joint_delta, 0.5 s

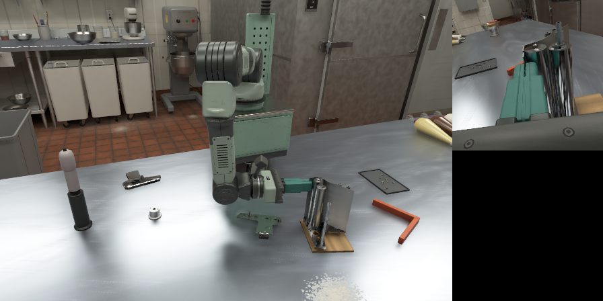R joints 34 74 3 111 77 87 -4, 392 -4 127, 32 95 2, 95 -32 0, 0. Camera 975 -466 579, -84 32 -44, 35 94 1

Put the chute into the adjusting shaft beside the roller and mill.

R586510592501443407530499
